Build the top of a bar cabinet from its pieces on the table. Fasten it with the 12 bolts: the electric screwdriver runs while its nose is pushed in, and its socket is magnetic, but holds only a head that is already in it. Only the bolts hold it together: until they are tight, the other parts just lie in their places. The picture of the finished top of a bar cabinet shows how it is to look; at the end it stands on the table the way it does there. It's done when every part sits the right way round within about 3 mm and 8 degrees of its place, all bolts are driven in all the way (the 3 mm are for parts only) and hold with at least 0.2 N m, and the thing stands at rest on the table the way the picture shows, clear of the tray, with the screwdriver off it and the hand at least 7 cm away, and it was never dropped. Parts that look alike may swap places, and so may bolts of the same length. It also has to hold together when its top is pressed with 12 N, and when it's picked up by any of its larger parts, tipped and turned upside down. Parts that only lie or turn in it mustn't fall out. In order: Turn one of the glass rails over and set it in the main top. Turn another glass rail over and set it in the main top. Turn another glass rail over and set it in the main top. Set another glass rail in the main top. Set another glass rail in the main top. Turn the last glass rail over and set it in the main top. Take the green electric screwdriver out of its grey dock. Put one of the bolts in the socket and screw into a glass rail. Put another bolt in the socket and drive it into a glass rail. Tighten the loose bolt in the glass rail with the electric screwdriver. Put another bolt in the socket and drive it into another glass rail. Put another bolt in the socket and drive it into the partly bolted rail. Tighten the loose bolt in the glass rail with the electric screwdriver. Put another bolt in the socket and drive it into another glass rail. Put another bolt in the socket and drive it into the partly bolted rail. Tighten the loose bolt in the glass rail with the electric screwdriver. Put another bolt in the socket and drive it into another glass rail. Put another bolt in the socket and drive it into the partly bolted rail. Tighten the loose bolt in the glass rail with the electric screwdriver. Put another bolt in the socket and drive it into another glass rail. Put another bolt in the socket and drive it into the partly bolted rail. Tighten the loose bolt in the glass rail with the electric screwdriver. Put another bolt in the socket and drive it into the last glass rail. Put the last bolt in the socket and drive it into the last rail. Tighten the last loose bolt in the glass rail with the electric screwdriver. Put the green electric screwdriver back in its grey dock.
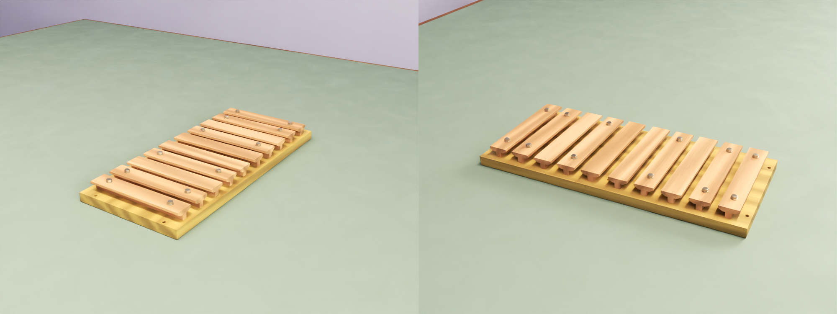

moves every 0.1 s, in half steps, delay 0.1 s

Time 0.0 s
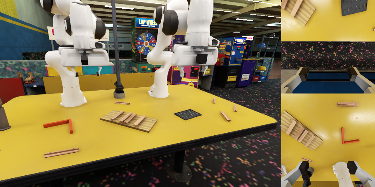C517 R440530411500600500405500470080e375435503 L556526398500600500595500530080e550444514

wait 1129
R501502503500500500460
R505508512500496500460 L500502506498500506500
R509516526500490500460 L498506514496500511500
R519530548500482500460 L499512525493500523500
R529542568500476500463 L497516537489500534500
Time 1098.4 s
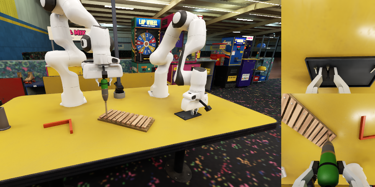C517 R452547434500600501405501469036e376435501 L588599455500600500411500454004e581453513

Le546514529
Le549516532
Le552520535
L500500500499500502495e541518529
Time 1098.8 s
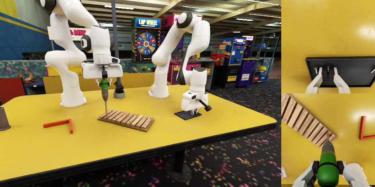C517 R452547434500600501405501469036e376435501 L588599455500600501411501454004e592457521

hold
hold
hold
hold
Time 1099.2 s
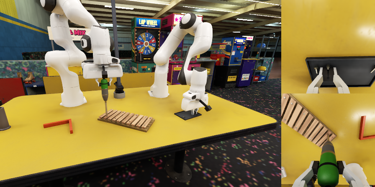C517 R452547434500600501405501469036e376435501 L588599455500600500411500454002e595458522

hold
hold
hold
L500494500
L500482500
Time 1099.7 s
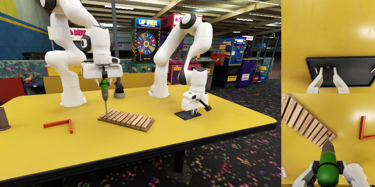C517 R452547434500600501405501469036e376435501 L588599455500600500411500453002e595458523

R501498496502500501500 L500456500500498500500
R502498492506500502500 L498426499498494499500
R505498485510500503500 L494418498495482496500
R507498479513500504500 L486434498492464493500
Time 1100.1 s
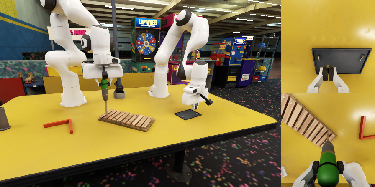C517 R453547433500600503405501469036e377435500 L588587455500600499413500450002e589451528

R509500471517500505500 L482458497488450490500
R509502463519500506500 L482478497487446488500
R511504459521500507500 L483492495488444486500
R511506459521502507500 L483496495490444484500
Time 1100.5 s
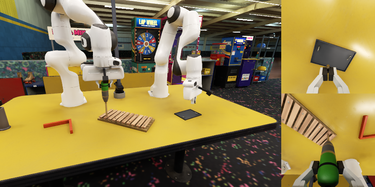C517 R455548426494598519405500469036e385436488 L584579454512599491442500419002e571442529

R512508462521500507500 L482496497493444483500
R512510462523500507500 L482494498493444483500
R514512462524500505500 L482494498495444482500
R514514462524502505500 L482494498497442482500
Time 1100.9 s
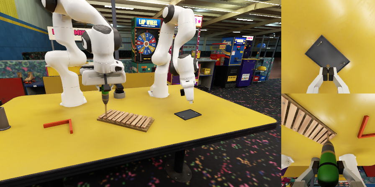C517 R457550418488593536405500469036e394440476 L580578453528596494480500402002e564441526

R513508466520502504500 L482494499500442481500
R510492474516500503500 L482494498502444480500
R515474486 L480492498504444480500
R523462499500500500500 L479494500506442481500
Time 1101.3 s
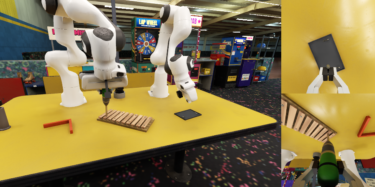C517 R459550412486588546405501469036e399444468 L577577453539592507518500402002e561441525

R538456514492500498500 L479494500506442481500e513514473
R551452524489500496500 L479494502509444484500
R561452532487500496500 L479492500511444485500
R566452529487500496500 L479494500513442485500
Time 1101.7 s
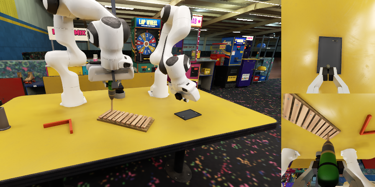C517 R470540416488591539405500470036e398442473 L572575453542585532562499421002e563444517

R565454528487500496500 L479496500515442486500
R564454530485500495500 L477496499516442488500
R565454533485500493500 L475494499518442491500
R566456529485498493500 L477494499519442493500
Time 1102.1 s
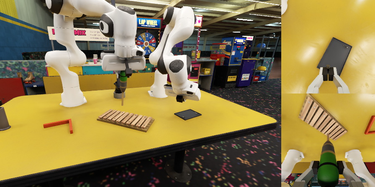C517 R484530423491595529405500470036e398441477 L567574453530577557589499455002e567451508

R566456529487498496500 L478492497520442496500
R566454529485500495500 L478492497520442496500e530536470
R566452529485500493500 L475492499520442498500e545538476
R566454531485500493500 L475496499520442502500
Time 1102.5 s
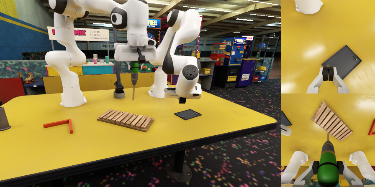C517 R496522428494598519405500470036e400441479 L562572453508568573600499491002e571456503

R566454531485500495500 L476498497520442504500
R567452527485500495500 L475498494519442506500
R570452526487500494500 L476496495519440508500e537522501
R567456527487500494500 L476496495518440510500
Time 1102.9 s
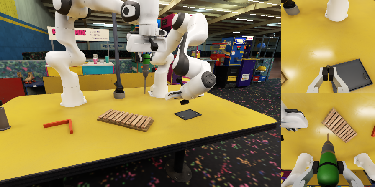C517 R512511435498600507405500470036e404442481 L556571452469556577593499538002e580463500

R570466532489498496500 L476494495515440511500
R573476533490498497500 L476494495515440513500
R570494530 L478494495514440515500
R565508526499500497500 L479494493512440516500
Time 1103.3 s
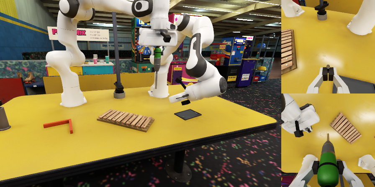C517 R527506441500600501405500470036e413447479 L550570451434543562568499573002e586464504

R548518521 L479492493510440516500
R526520510 L479492493507440517500
R510514503 L479494494505440516500e519482541
L481496492505440518500
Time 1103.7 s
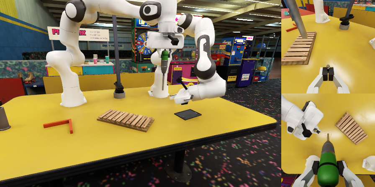C517 R534510444500600501405500469036e418450478 L546569450412532535537500593002e588462508

L481496492503438518500
L481494494500438519500
L477494493499442516500
L470496489497448516500
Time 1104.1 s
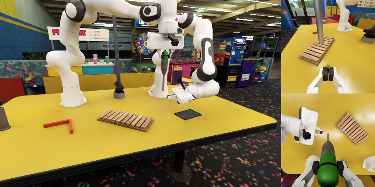C517 R534511444501600501405501469036e418450478 L541567447402516489488499599002e591457518

L464496487496462511500
L466500489498480506500
L475500494500492500500
hold
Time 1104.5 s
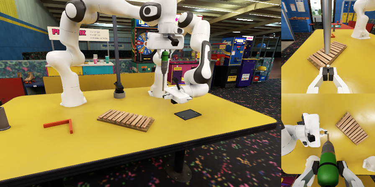C517 R534511444501600501405501469036e418450478 L534567445405511471471500596002e591457519

hold
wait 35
L498500499500500500505
hold
L500500500
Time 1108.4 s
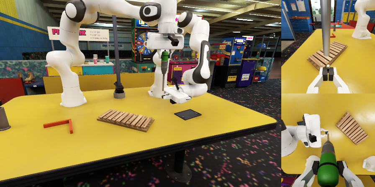C517 R534511444501600501405501469036e418450478 L534567445405511470470500595002e590457518

hold
hold
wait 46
R502504501
R501514503
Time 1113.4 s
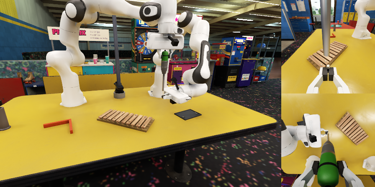C517 R534511444501600501405501469036e418450478 L534567445405511470470500595002e590457518

R501524504
R501528504
R501524503
R501514503
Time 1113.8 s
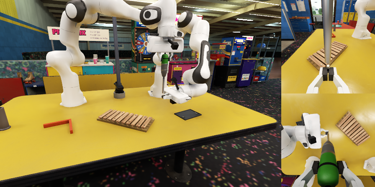C517 R534516445501600501405501469036e419451478 L534567445405511470470500595002e590457518

R500504500 L500498500
R500500500
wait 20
R500502500
R502504501
R502510501
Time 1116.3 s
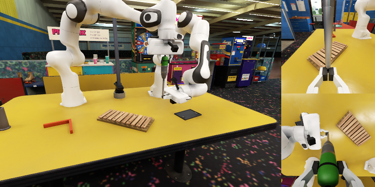C517 R534517445500600501405501469036e419451478 L534567445405511470470500595002e590456518

R502514501
hold
R500508500
hold
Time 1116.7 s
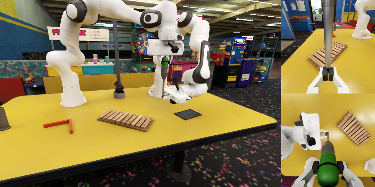C517 R534518445500600500405500469036e419451478 L534567445405512471470500595002e590457518

R500510500
R500504500
R499500502
R498498499
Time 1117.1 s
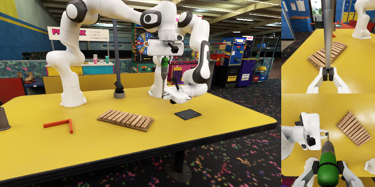C517 R534519445500600501405500469036e419451477 L534567445405511471470500596002e590457518

R500500500
R500500500
hold
hold
hold
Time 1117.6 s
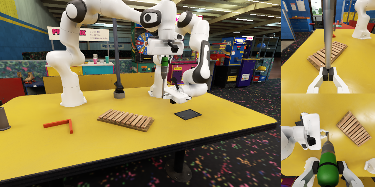C517 R534518445500600500405501469036e419451478 L534567445405511470470500595002e590456518

hold
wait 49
L500500500500500500514
L500500500500500500510
hold
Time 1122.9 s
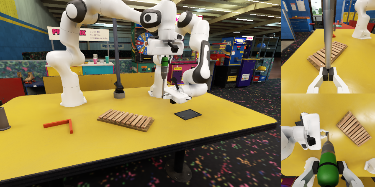C517 R534518445500600500405501469036e419451478 L534567445405511470470500595004e590457518

hold
L502500501
R500494500 L515500505
R500492500 L530498511
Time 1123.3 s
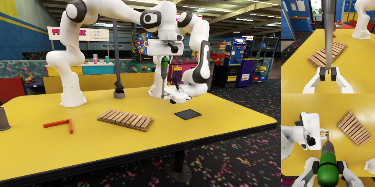C517 R534519445500600501405501469036e419451477 L534567445405511470470500595012e590456518

R500490500 L545494516499512496500
R498488499 L551490518501526490500
R498482499 L540484514503540482500
R496478501 L518480510503552478500
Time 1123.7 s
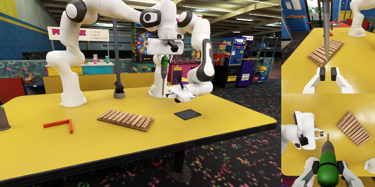C517 R534517445500600501405501469036e419451478 L542565448403515479478500598012e590455521

R472486502 L505478506499560475500
R446500506 L503480503497560476500
R426510509 L503478503495560475500
R421520513499500502500 L505478504493560477500
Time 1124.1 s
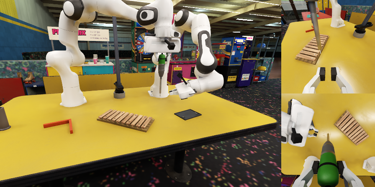C517 R526515446501600501405501469036e410445481 L545561450408533521523501597012e583453516

R417524510 L507478504491560476500e481500481
R416524507 L507480504488560477500
R419522506 L507478504485560481500
R422524509 L508476502484560483500
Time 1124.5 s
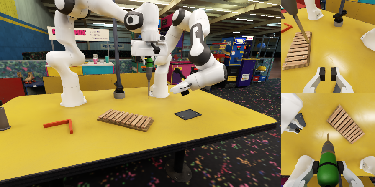C517 R509521448501600500405501469036e397438488 L547556451432550553562500579012e578452513

R421524511 L510478503483560482500
R417520512 L508478502480560483500
R415524511 L508478500479560487500
R417530512 L508478500478558491500
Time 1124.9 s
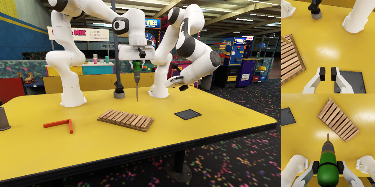C517 R492526450501600500405501469036e385435496 L549551451465564568589500546012e570449513

R417532510 L507478498477558493500
R417528510 L507478498476560495500
R419524511 L507482498476560497500
R424522510 L509484497475558499500
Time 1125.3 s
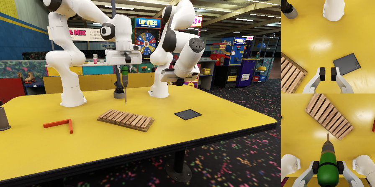C517 R474533452501600500405501469036e374435503 L551547451497577564600501504012e560443519

R439524506 L508486496477558501500
R458530506 L506486495478558504500
R478530504 L506490495479558506500
R491524501 L506492495479558508500
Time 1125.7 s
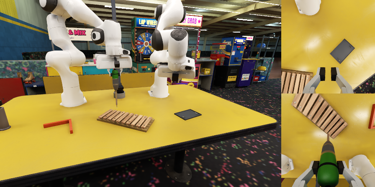C517 R463539454500600501405501469036e370435507 L553544450519586547592500462012e547438530

R500512500 L508494496480558511500
L508494496481558513500e424496562
L508498496485558516500
L506500495485558516500
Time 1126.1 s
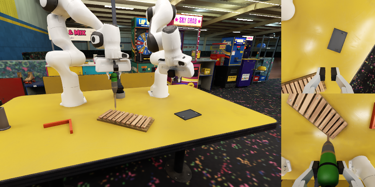C517 R462542454500600500405500469036e371435506 L554543449527593525567500426012e533436542

L508504496486558517500
L505504497488558517500
L505506497492558519500
L503506497495558517500
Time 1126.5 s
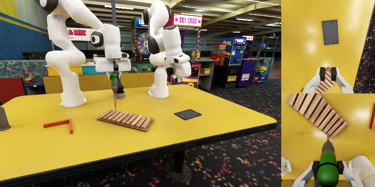C517 R462542454500600500405500469036e371435506 L555544448522597507529500404012e530436549

L505512497499558518500
L505516497501560517500
L506526500502560515500
L506532500502558515500
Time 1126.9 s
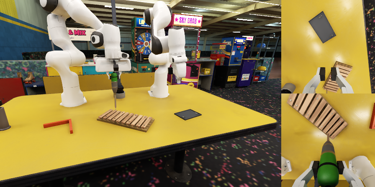C517 R462542454500600500405500469036e371435506 L556546448512599499491500400012e534436549

L510544501505558512500
L511556499503560509500
L511572499504560508500
L511586499503560503500
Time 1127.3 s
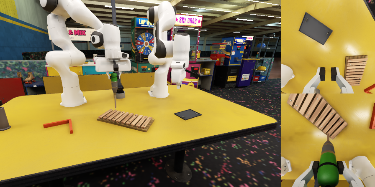C517 R462542454500600500405500469036e371435506 L558555447502600499448500415012e541435542

L511596499502560501500
L514600496500558500500
L523596494498548499500
L528586492498534499500
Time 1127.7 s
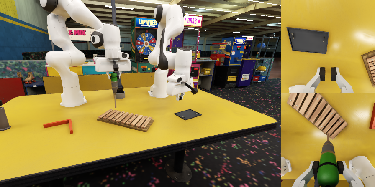C517 R462542454500600500405500469036e371435506 L561574447500600500416501446012e553439525

L529562494499518502500
L525538495
L516516497498500499500
hold
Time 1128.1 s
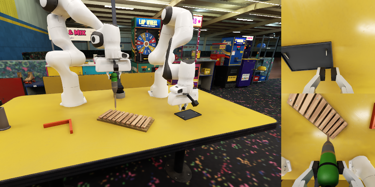C517 R462542454500600500405500469036e371435506 L567588446500600500408500461012e564447513

hold
hold
hold
hold
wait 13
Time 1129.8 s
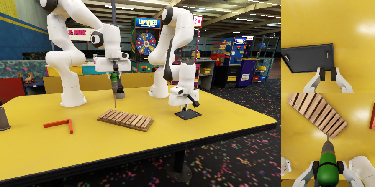C517 R462542454500600500405500469036e371435506 L567589446500600500408500460012e564447513

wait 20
R498498499
R490500499
R484502497
R489504496
R496508499
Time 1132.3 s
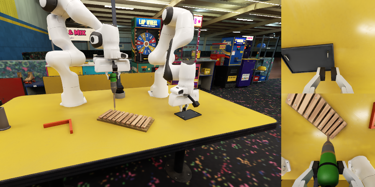C517 R460542454500600500405500469036e369435507 L567589446500600500408500460012e564447513

R500506500
hold
hold
hold
